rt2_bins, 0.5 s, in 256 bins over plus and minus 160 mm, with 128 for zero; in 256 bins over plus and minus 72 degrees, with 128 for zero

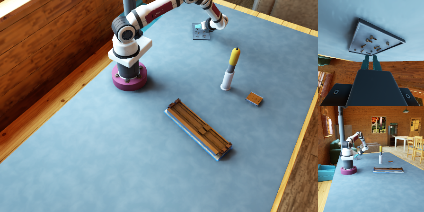R 103 518 32, -65 44 -62, -56 -83 1, 11. Camera 606 -670 946, -33 51 -80, 84 55 0

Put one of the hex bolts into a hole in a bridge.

0 128 128 127 128 128 128 219
